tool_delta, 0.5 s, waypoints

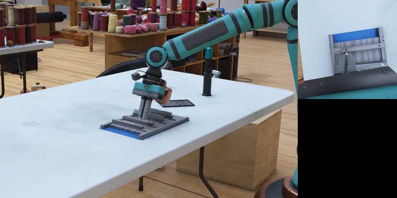R -9 517 1750, -20 93 -30, -85 -1 53, 6. Base. Camera 572, 1 25 97, 100 -2 0

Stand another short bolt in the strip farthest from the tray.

R499499508500502501495 B500500500
